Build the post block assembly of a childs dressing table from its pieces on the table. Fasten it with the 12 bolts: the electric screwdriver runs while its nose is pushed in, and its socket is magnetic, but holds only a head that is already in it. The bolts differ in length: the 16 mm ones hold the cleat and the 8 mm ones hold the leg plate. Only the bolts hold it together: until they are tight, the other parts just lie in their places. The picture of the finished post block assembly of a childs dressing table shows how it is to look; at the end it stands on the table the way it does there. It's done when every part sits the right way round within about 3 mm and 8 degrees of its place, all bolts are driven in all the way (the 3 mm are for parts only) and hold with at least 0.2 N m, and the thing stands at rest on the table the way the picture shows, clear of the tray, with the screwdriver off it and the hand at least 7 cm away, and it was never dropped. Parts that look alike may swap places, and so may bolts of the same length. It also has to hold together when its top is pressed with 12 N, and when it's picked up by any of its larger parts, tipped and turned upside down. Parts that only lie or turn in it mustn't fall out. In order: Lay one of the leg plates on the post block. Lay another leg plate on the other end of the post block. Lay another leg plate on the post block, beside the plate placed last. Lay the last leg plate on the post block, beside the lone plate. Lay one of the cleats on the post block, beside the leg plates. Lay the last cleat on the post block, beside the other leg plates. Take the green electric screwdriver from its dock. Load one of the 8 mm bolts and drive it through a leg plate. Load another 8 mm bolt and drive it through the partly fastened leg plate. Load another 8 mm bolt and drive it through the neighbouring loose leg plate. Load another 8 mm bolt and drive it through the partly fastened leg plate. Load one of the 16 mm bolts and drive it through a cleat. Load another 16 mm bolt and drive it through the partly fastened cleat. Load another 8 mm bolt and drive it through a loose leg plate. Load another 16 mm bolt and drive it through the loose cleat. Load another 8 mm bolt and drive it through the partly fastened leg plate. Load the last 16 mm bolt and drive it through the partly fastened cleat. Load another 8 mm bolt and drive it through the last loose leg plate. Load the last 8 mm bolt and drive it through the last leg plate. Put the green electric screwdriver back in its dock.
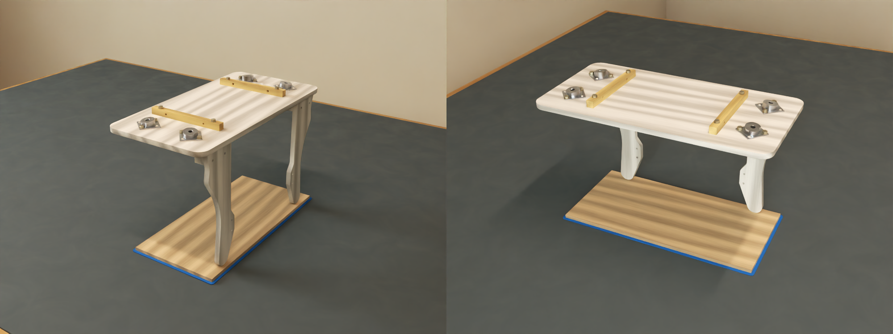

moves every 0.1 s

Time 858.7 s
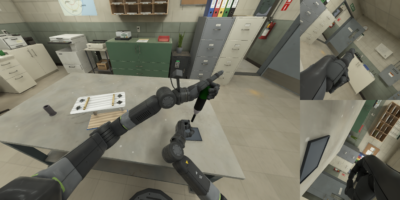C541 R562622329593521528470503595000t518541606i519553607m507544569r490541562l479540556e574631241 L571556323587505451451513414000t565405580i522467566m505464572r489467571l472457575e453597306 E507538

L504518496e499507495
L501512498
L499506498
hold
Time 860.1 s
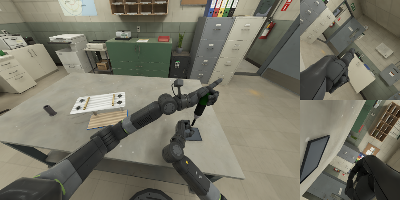C541 R562622329593521528470503595000t518541606i519553607m507544569r490541562l479540556e574631241 L573562322587505451451513414000t565405580i522467566m505464572r489467571l472457575e452600304 E507538

hold
hold
Rt500501500
hold
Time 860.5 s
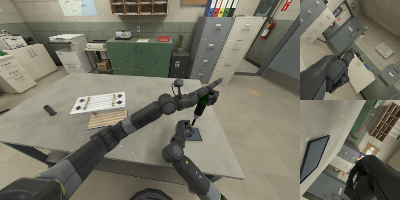C541 R562622329593521528470503595000t518541606i519553607m507544569r490541562l479540556e574631241 L573562322587505451451513414000t565405580i522467566m505464572r489467571l472457575e452600304 E507538

L500501499
L501504498
L501506498
Ri500499500 L500504498
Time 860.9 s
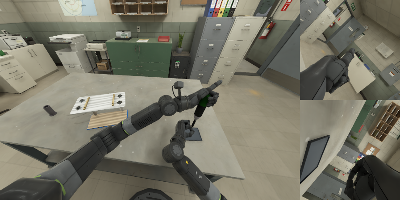C541 R562622329593521528470503595000t518541606i519553607m507544569r490541562l479540556e574631241 L573565322587505451451513414000t565405580i522467566m505464572r489467571l472457575e452601303 E507538

R499498499 L499503499
L499502499
hold
L500500499
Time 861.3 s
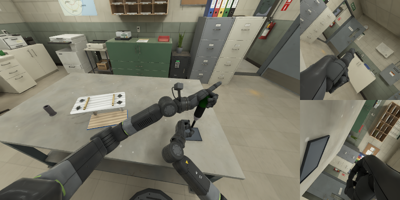C541 R562621329593521528470503595000t518541606i519553608m507544569r490541562l479540556e574631242 L573566322587505451451513414000t565405580i522467566m505464572r489467571l472457575e452601303 E507538

hold
L500499499
L500498500501497501500
L501498501501494500500e506510492
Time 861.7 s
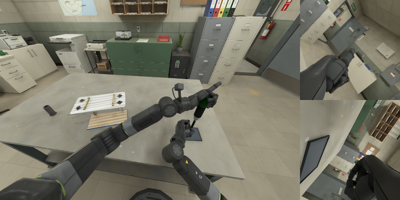C541 R562621329593521528470503595000t518541606i519553608m507544569r490541562l479540556e574631241 L574566322588505453453513413000t565405580i522467566m505464572r489467571l472457575e453602303 E507538

L500498500500493500500
hold
L498498498501502501500e493492507
R499498499t499502499 L497498497501508501500
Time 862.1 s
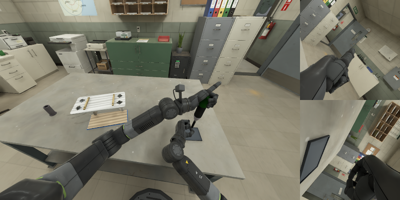C541 R562621329593521528470503595000t518541606i519553608m507544569r490541562l479540556e574631242 L574566322590505456456513411000t565405580i522467566m505464572r489467571l472457575e454604301 E507538

L497498497500510501500
L497499498500509500500e488476517
L499498498500504500500e492484511
L499498499501500501500
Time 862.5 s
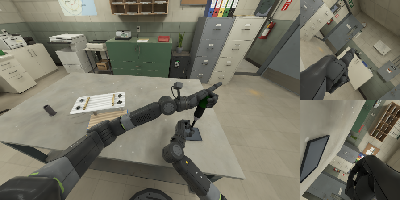C541 R562621329593521528470503595000t517541606i519554608m507544569r490541562l479540556e574631241 L573566321585505447447513416000t565405580i522467566m505464572r489467571l472457575e449595307 E507538

Rt501502499 L500498498501497501500
L500498500500495500500e501505496
L500498500
hold
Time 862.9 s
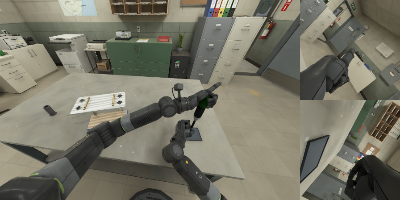C541 R562621329593521528470503595000t518541606i519554608m507544569r490541562l479540556e574631242 L573566322587505451451513414000t565405580i522467566m505464572r489467571l472457575e449596307 E507538

hold
hold
hold
hold
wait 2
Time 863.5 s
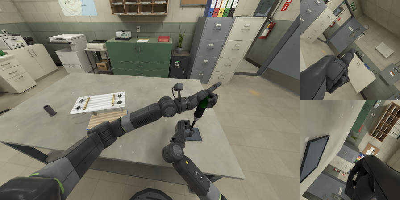C541 R562621329593521528470503595000t518541606i519554608m507544569r490541562l479540556e574631241 L573566322587505451451513414000t565405580i522467566m505464572r489467571l472457575e449596307 E507538

L500498499501497500500
L501499502500494500500
L501499502500493500500
hold
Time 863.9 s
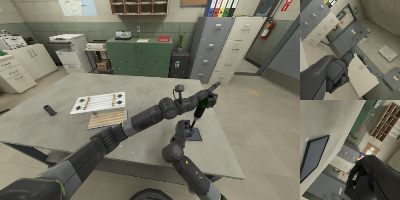C541 R562621329593521528470503595000t518541607i519554608m507544569r490541562l479540556e574631241 L574566323590505457457513411000t565405580i522467566m505464572r489467571l472457575e452601303 E507538

L499498496501503500500e494490508
L498498493500510500500e479459528
L496499496500511500500e477451530
L496499500500507500500e486463520
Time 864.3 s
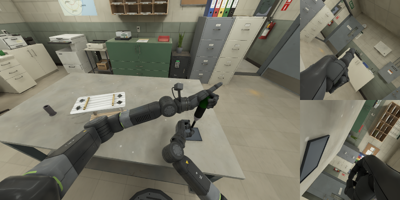C541 R562621329593521528470503595000t518540607i519553608m507544569r490541562l479540556e574631241 L573567321585505448448513416000t565405580i522467566m505464572r489467571l472457575e447591310 E507538

L498499499500502500500e497491505
L500498499500496500500
L500496500500495500500e504514493
L500495500500496500500e502505497
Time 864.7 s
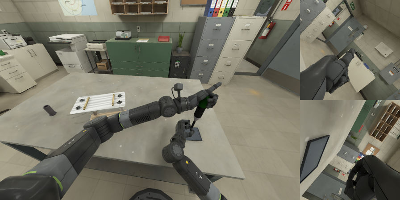C541 R562621329593521528470503595000t518541607i519554608m507544569r490541562l479540556e574631241 L573566322587505451451513414000t565405580i522467565m505464572r489467571l472457575e446591310 E507538

L500495500
Rt500502499
L499497499
hold
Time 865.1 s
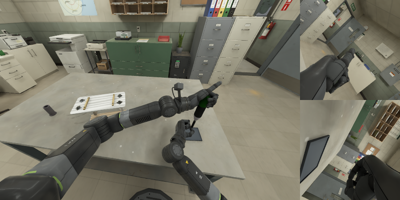C541 R562621329593521528470503595000t518541607i519554608m507544569r490541562l479540556e574631241 L573566322587504452452513414000t565405580i522467565m505464572r489467571l472457575e447590310 E507538

hold
hold
hold
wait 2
L500497499
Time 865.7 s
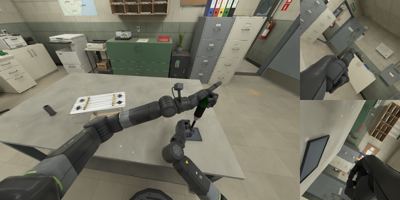C541 R562621329593521528470503595000t518541607i519554608m507544569r490541562l479540556e574631241 L573566322587504452452513414000t565405580i522467565m505464572r489467571l472457575e447590310 E507538

L499494499
L499491499
L498490499
R500499499 L498491499
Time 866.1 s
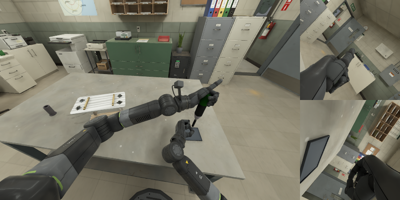C541 R562621329593521528470503595000t518542606i519553608m507544569r490541562l479540556e574631241 L573563322587504452452513413000t565405580i522467565m505464572r489467571l472457575e447590310 E507538

R499499499 L499499499
hold
hold
hold
hold
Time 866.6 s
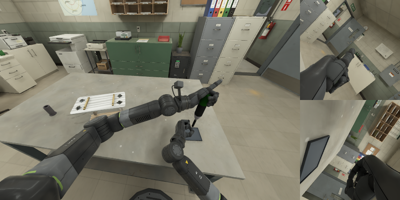C541 R562621329593521528470503595000t518542606i519553608m507544569r490541562l479540556e574631241 L573564322587504452452513413000t565405580i522467565m505464572r489467571l472457575e447590310 E507538

hold
L499497498
L499496498
L499495498
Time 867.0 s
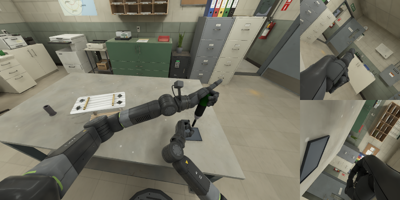C541 R562621329593521528470503595000t518542606i519553608m507544569r490541562l479540556e574631241 L573563322587504452452513413000t565405580i522467565m505464572r489467571l472457575e447590310 E507538

L499494498
L498494499
hold
hold
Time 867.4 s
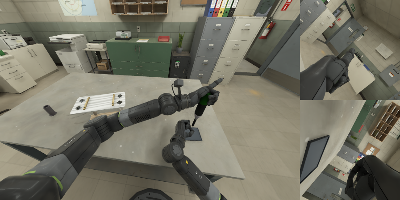C541 R562621329593521528470503595000t518542606i519553608m507544569r490541562l479540556e574631241 L573562322587504452452513413000t565405580i522467565m505464572r489467571l472457575e447590310 E507538

hold
hold
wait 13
Rt500500499m500500501
Rt500497500i500503500m500500502r500500502l500500502
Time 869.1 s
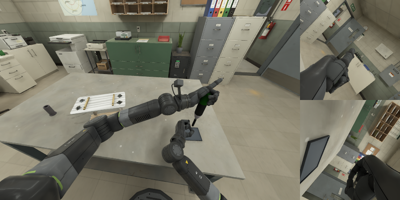C541 R562621329593521528470503595000t518541606i519553608m507544569r490541562l479540556e574631241 L573562322587504452452513413000t565405580i522467565m505464572r489467571l472457575e447590310 E507538

Rt499493500i499506500m500501503
Rt499493500i499506500m500501503r500500502
Rt500495500m500500502r500500502l500500502
Rm500500502
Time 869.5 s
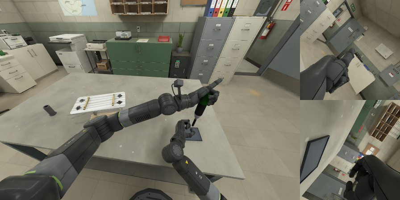C541 R562621329593521528470503595002t517534606i518560608m507544572r490541565l479540558e574631241 L573562322587504452452513413000t565405580i522467565m505464572r489467571l472457575e447590310 E507538

Rr500499502l500499502 L500497498
Rm500500501 L500495498
R497498498 L500490499
R494497497 L499484501
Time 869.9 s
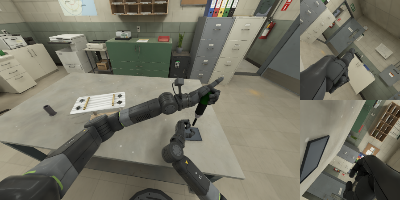C541 R561621328593521528470503595003t518534606i518560608m507544574r490540566l479539560e574631241 L573560322587504452452513414000t565405580i522467565m505464572r489467571l472457575e447590310 E507538

R491495495500500501500 L500472505
R490494493499500504500 L501461510
R499493492497500510500e501499502 L498454514
R513493491494500517500 L491454516501499501500
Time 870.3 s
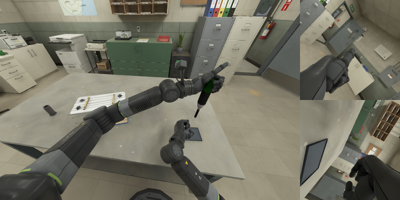C541 R560620326591530528470503595003t518534606i518560608m507544574r490540566l479539560e572631242 L573546326587504452452513414000t565405580i522467565m505464572r489467571l472457575e449581314 E507538

R528492491492499523500 L478463516501498501500e483475508
R538492491490499527500 L464477514501497501500e469487504
R544492491490499529500 L450488513501496500500e456495499
R545492492490499530500 L443495512500496500500
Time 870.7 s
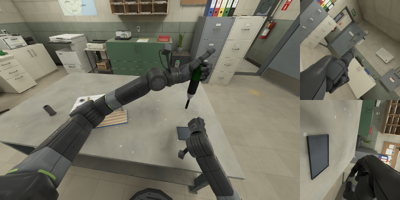C541 R574619323573564523468504595003t518534606i518560608m507544574r490540566l479539560e579630240 L558538333590504456456513411000t565405580i522467565m505464572r489467571l472457575e439574316 E507538

R545492492490499531500e527490501 L440498512500496500500
R545493492489499531500e530488504 L439499511500496501500
R546493492489499531500 L440500511501496501500
R547494492489499531500 L439499511501496501500
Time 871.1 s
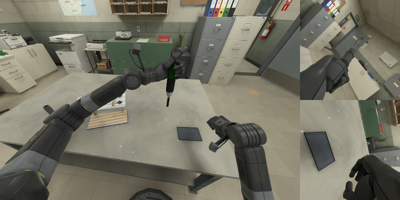C541 R591618319540591512465503594003t518534606i518560608m507544574r490540566l479539560e589626240 L535538338592504461461513409000t565405580i522467565m505464572r489467571l472457575e418575311 E507538

R545494492490499530500 L439500512501496501500e455505477
R542495492491499528500e525485506 L440500511501497501500
R534496493493499523500e530483500 L440499511501497500500
R526497495495500517500e530483495 L440499511501496500500
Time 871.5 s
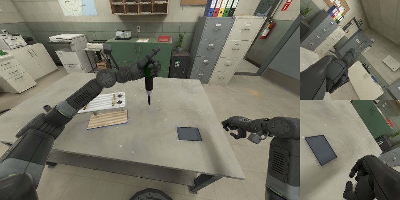C541 R605617316506600501463501593003t518534606i518560608m507544574r490540566l479539560e599620242 L512538343594504467466513407000t565405580i522467565m505464572r489467571l472457575e402578302 E507538

R514497497497500510500 L440499511501496500500
R506498498 L439500511500496501500
L439501512500497501500
R499499499 L439500513500497500500
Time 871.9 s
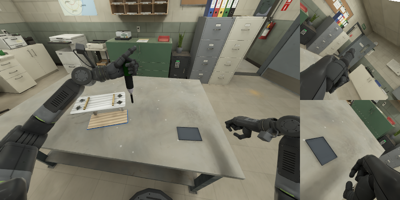C541 R608616316500600499463500593003t518534606i518560608m507544574r490540566l479539560e603618241 L489539348596504472472513405000t565405580i522467565m505464572r489467571l472457575e391581291 E507538

L440500513501496500500e480502476
L439500513501496501500
L440500512501496501500
L440500512500496501500
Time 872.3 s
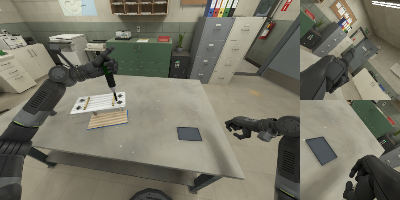C541 R608616316500600499463500593003t518534606i518560608m507544574r490540566l479539560e603618241 L465539354597504478477514404000t565405580i522467565m505464572r489467571l472457575e384582282 E507538

L440500512500496500500
L440499512500496500500e490495488
L440499512500496501500
L440498512500496501500
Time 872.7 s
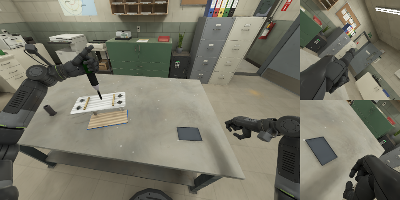C541 R608616316500600499463501593003t518534606i518560608m507544574r490540566l479539560e604618241 L441540359599504484483513402000t565405580i522467565m505464572r489467571l472457575e380580277 E507538

L441498512501496501500e496491498
L442499512501496501500
L443499512501496501500
L444500512500497501500
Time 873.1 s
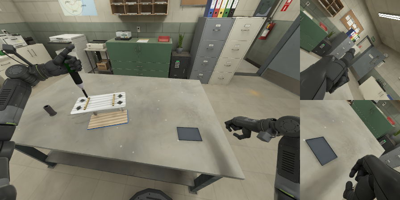C541 R608617316500600499463501593003t518534606i518560608m507544574r490540566l479539560e604618241 L418540365599504489489514402000t565405580i522467565m505464572r489467571l472457575e379577277 E507538

L451501510500497501500
L461505508500497501500
L476509505
L488512501
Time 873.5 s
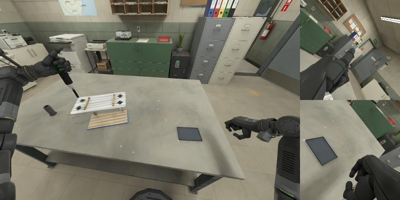C541 R608616316500600499463501593003t518534606i518560608m507544574r490540566l479539560e604618241 L404543368600503493492514401000t565405580i522467565m505464572r489467571l472457575e381574281 E507538

L497511499
L501509498
L502504499
hold
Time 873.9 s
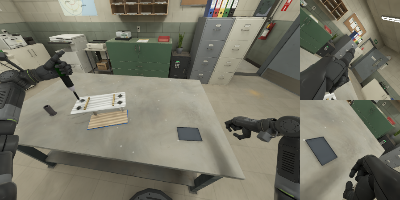C541 R608617316500600499463501593003t518534606i518560608m507544574r490540566l479539560e604618241 L403547368600504492492514401000t565405580i522467565m505464572r489467571l472457575e381576281 E507538

L501498498
L501498498e497498497
Re503499499
hold
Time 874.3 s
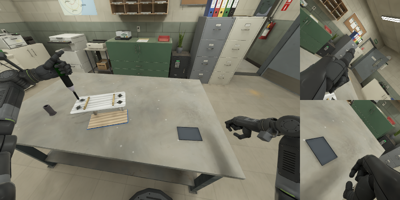C541 R608616316500600499463501593003t518534606i518560608m507544574r490540566l479539560e604618241 L403547368600504492492514401000t565405580i522467565m505464572r489467571l472457575e380575280 E507538

L502496498500500501500
L502498499
hold
hold
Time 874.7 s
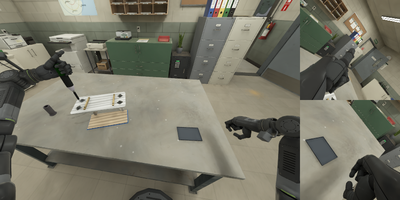C541 R608616316500600499463501593003t518534606i518560608m507544574r490540566l479539560e604617241 L403547368600504492492513401000t565405580i522467565m505464572r489467571l472457575e380575281 E507538

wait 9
L502499498
L503500497
L502501497
hold
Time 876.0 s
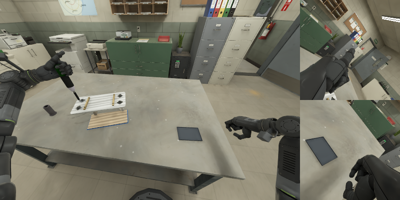C541 R608616316500600499463501593003t518534606i518560608m507544574r490540566l479539560e604617241 L404547368600504492492513401000t565405580i522467565m505464572r489467571l472457575e380575280 E507538

L501500499
L501499500
L501499500
hold
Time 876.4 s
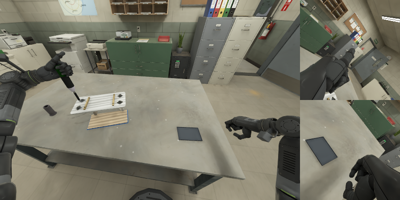C541 R608616316500600499463501593003t518534606i518560608m507544574r490540566l479539560e604617241 L403548368600504493492513401000t565405580i522467565m505464572r489467571l472457575e380576280 E507538

L500499499
L500499499
L500499499
L501499499
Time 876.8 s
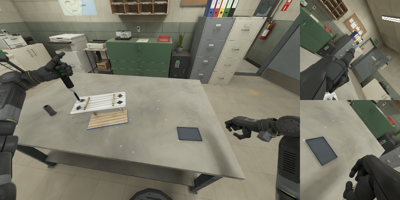C541 R608616316500600499463501593003t518534606i518560608m507544574r490540566l479539560e604617241 L403549368600504492492513401000t565405580i522467565m505464572r489467571l472457575e381575281 E507538

hold
L502499498
hold
L502499498
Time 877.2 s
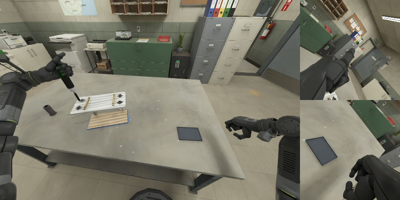C541 R608616316500600499463501593003t518534606i518560608m507544574r490540566l479539560e604617241 L403549368600504492492513401000t565405580i522467565m505464572r489467571l472457575e381576280 E507538

L502500498
L502502499
hold
L501498499
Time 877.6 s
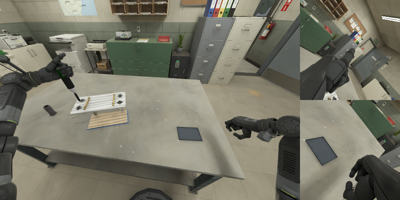C541 R608616316500600499463501593003t518534606i518560608m507544574r490540566l479539560e604617241 L403550368600504493492514401000t565405580i522467565m505464572r489467571l472457575e380576280 E507538

hold
hold
hold
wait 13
L502501499
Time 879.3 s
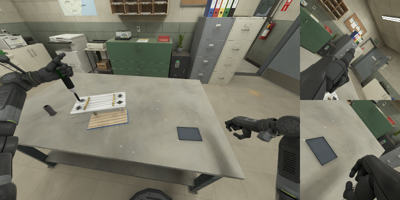C541 R608616316500600499463501593003t518534606i518560608m507544574r490540566l479539560e604617241 L403550368600504492492513401000t565405580i522467565m505464572r489467571l472457575e380576280 E507538

L503503499
L503504499
L503503499
L502503500
